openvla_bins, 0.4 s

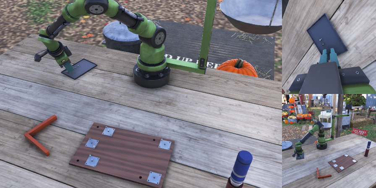R -332 -122 1267, 20 48 86, 49 71 -51, 12. Camera 1502, -1 -77 -64

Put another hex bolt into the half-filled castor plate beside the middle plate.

131 132 133 128 129 129 34
